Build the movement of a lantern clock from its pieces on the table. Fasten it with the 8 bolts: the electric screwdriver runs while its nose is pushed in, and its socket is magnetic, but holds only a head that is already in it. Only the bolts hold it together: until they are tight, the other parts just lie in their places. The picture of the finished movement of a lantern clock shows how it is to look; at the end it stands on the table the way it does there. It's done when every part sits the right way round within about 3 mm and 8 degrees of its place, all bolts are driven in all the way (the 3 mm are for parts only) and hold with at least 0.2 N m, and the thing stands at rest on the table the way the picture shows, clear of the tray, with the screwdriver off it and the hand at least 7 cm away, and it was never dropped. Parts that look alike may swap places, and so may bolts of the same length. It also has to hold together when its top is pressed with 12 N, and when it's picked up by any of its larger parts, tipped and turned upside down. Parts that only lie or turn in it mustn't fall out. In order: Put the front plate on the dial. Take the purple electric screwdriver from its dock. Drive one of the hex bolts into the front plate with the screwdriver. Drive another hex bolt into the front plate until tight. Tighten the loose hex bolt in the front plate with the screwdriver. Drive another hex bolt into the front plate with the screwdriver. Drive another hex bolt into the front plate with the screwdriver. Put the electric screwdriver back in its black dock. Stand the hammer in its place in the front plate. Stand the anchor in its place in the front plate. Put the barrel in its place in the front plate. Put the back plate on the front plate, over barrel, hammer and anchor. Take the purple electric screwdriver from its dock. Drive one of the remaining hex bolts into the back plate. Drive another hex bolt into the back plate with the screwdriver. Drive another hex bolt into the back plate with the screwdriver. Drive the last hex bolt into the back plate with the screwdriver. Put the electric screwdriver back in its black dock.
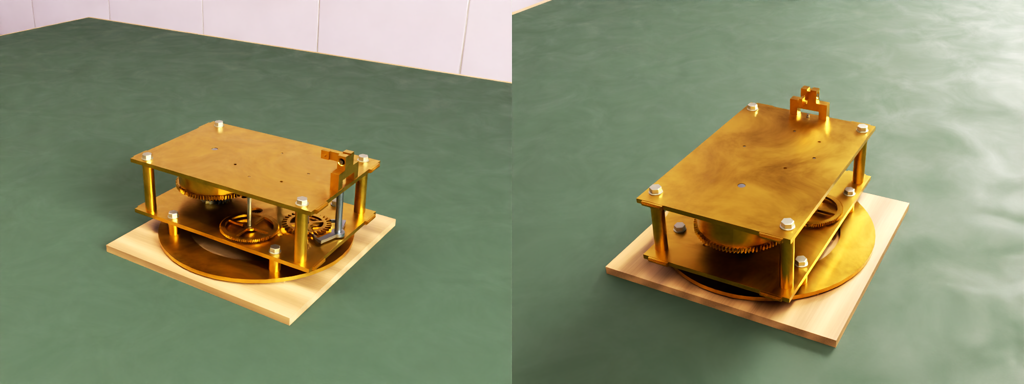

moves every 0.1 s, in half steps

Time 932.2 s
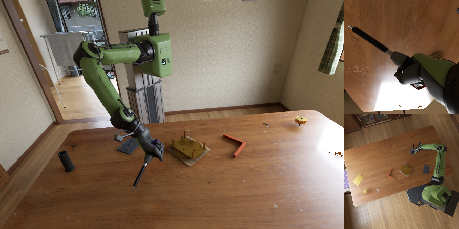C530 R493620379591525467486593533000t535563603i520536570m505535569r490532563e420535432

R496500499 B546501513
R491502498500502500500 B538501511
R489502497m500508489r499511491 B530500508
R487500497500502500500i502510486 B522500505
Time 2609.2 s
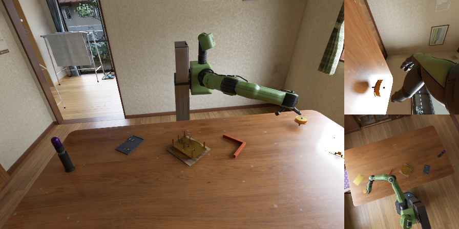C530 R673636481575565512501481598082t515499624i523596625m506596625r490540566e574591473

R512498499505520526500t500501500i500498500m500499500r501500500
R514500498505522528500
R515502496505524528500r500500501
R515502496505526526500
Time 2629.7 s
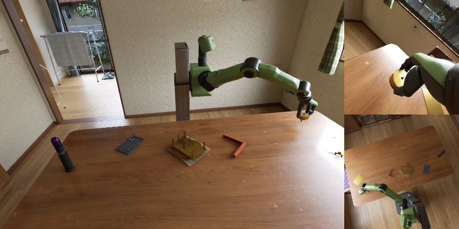C530 R691650485502600500595498532053t515515625i524582625m506583625r490543556e605576495

hold
hold
hold
hold
hold
hold
hold
hold
hold
hold
Rt505547483
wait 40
Rm500475492
hold
hold
hold
hold
hold
hold
hold
hold
hold
hold
hold
hold
hold
hold
hold
hold
hold
R500496502
R500488502
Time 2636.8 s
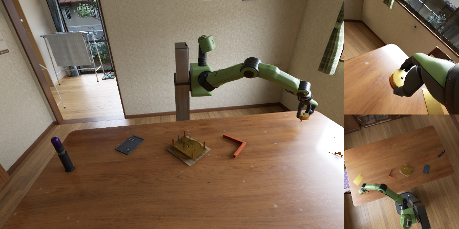C530 R691650485502600500595499532053t516515625i524582626m507583625r490543556e605576496

R500472500500498500500
R498456500e498462499
R498452500e500454498
R500452500e500448500
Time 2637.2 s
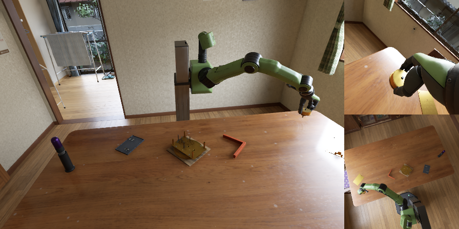C530 R691642485502600500595498533053t516515625i524582626m507583625r490543556e605569496

R499468502e502462500
hold
R500496500500500500500
hold
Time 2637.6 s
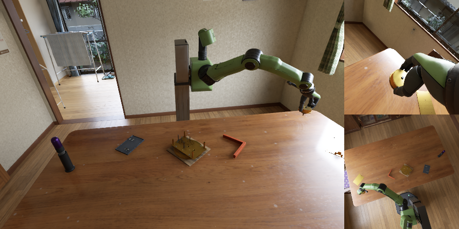C530 R691639485502600500595499532053t516515625i524582626m507583625r490543556e605565495

hold
R500496502
hold
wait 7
R499498502i497474495
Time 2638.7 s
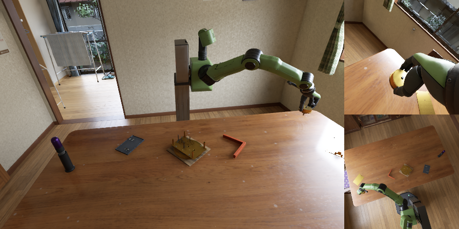C530 R691639485502600500595499532053t516515625i524582626m507583625r490543556e605565496

R498496509500498500500
R496492517500496498500
R496484532501494498500
R493476545501490498500
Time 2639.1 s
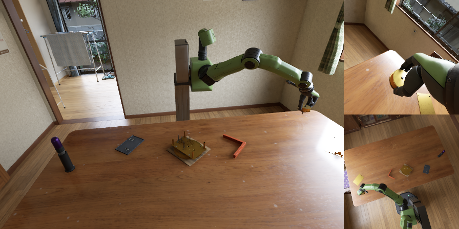C530 R690638488502600500594498535053t516515625i524582625m507583625r490543556e604563496

R490468556501486496500
R488466559501486496500
R488468551501488496500
R490476540501492496500
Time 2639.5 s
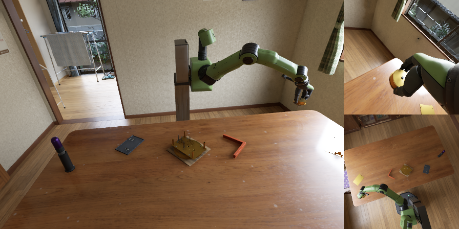C530 R689632499505600501590495543053t516515625i524582625m507583625r490543556e601557498

R492484527500494498500
R494490516500496500500
hold
hold
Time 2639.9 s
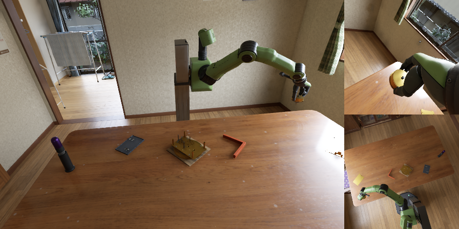C530 R688630503506600501588494546053t516515625i524582625m507583625r490543556e600555499

R498498500
hold
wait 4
B500500498
R499498494 B499500492
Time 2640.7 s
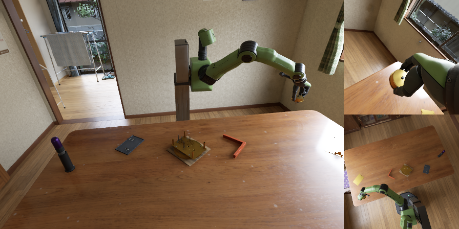C530 R687630503506600501589494546053t516515625i524582625m507583625r490543556e599555499

R498500484502502500500 B497500483
R494502469504504499500 B496500472
R491500457506504499500 B495500462
R489502451506504499500 B494500453
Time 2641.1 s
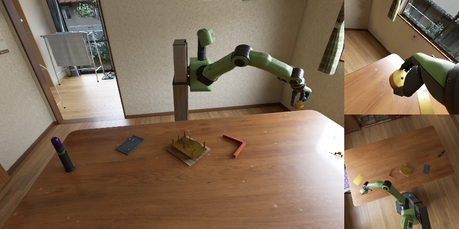C530 R675630484507600504593492536053t516515625i524582625m507583625r490543556e589558492

R488502454506506499500 B492500446
R487500458504504501500 B491500439
R486498460504504501500 B490501432
R484500463504504499500 B490501426
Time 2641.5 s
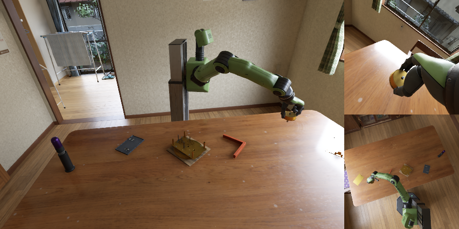C530 R644631453508599506599491514053t516515625i524582625m507583625r490543556e564562482

R481500468502504500500 B489501422
R483500475502502500500 B488501419
R487498481 B488501416
R489496488500502500500 B488501416
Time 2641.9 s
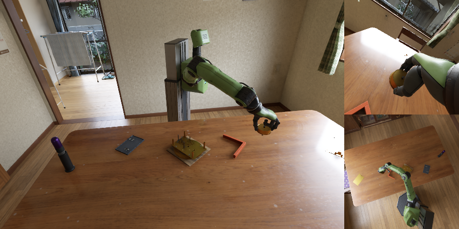C530 R598631429510599505599490489053t516515625i524582625m507583625r490543556e530565478

R494496491 B488501416
R498498499i497475495 B488501417
R503498503 B489501420
R508498508 B489501424
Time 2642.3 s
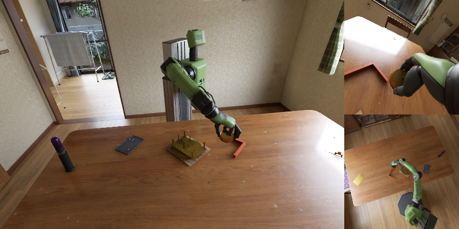C530 R552632421511599503593490466053t516515625i523582625m507583625r490543556e497566485

R518496512 B490501429
R524494514499498502500 B491501435
R531494517497496503500 B492501443
R537496517497496503500 B493501451
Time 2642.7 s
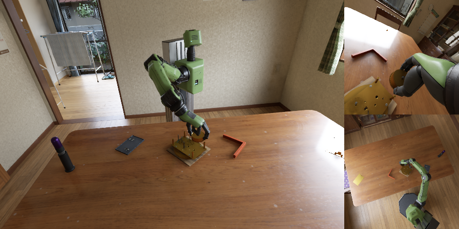C530 R521631425510599500587491451053t516515625i523582625m507583625r490543556e474564497

R540496519497496503500 B494501459
R540494519497496503500 B496501468
R542494520497496503500 B497500477
R544494520497496505500 B498500487
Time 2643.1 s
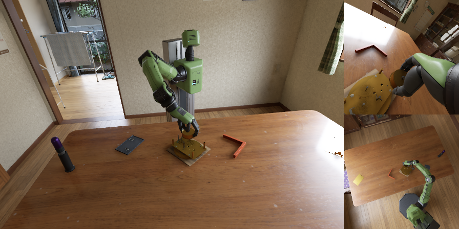C530 R513631430508600497584492446053t516515625i523582625m506583625r490543556e466560505

R546494519497496505500
R540492519497496505500
R528494513497496505500
R515496509
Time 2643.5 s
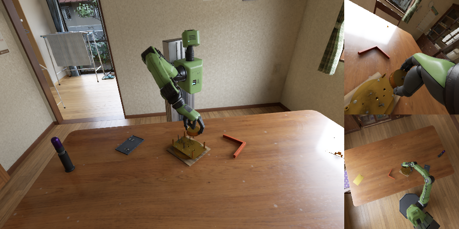C530 R519630433504600495585494448053t516515625i523582625m506583625r490543556e470556506

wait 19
Rt504547483
hold
hold
hold
hold
hold
hold
hold
hold
hold
hold
hold
hold
R500500500
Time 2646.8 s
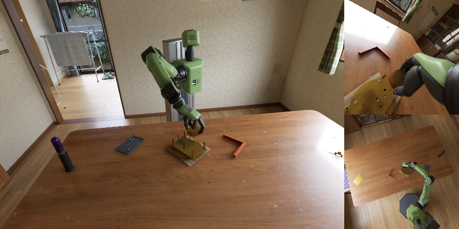C530 R520630434504600495585494448053t516515625i523582625m507583625r490543556e470555507

R502508500500502500500
R504518499500506500500
R507534496500512500500
R511544495500518500500
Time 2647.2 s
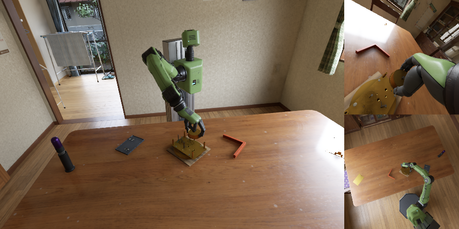C530 R520635433504600495582494443053t516515625i523582625m506583625r490543556e471556505

R511546495500518500500
R510540498500516500500
R506528499500512500500
R504516499500508500500
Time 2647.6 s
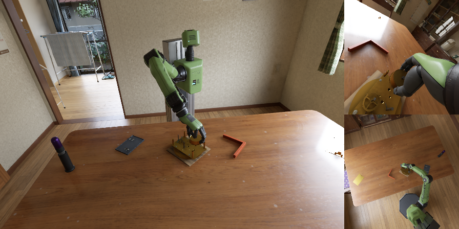C530 R522643432504600495576494435052t516515625i523582625m506583625r490543556e473558503

R500506498
R500500500t503547483
hold
hold
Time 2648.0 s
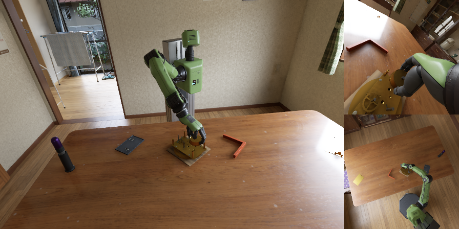C530 R522644432503600495575494434052t515515625i523582625m507583625r490543556e474559503

hold
hold
hold
hold
Rt505547483
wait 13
Ri498475496
hold
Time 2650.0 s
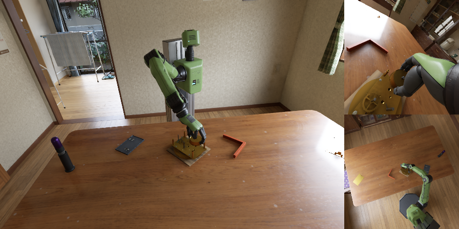C530 R522644432503600495575494434052t515515625i524582625m507583625r490543556e474558503

hold
hold
hold
hold
hold
hold
hold
hold
Ri497475495
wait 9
Rt505547483
hold
hold
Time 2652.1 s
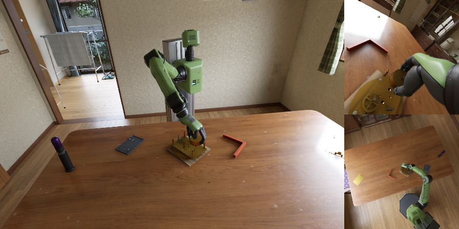C530 R522644432503600495575494434052t516515625i524582626m507583625r490543556e474558503

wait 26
R499498502
R497498503
R495498505500496500500e490502502
R492500508502494500500
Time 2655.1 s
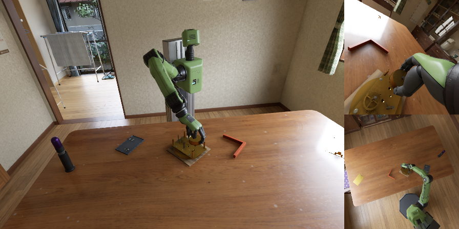C530 R521644433504600495576494436052t516515625i524582626m507582625r490543556e473558503

R492500508502494500500
R493496504500496500500
R497498505500496500500
hold
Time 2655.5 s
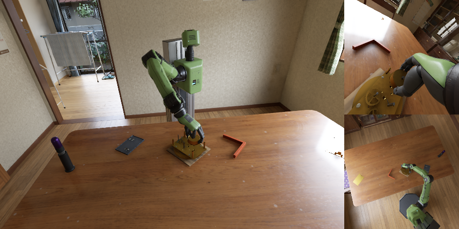C530 R520644434504600496578494438052t516515625i524582626m507582625r490543556e471559503

hold
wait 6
R500502500
R500516500e498520500
R500530502e498534500
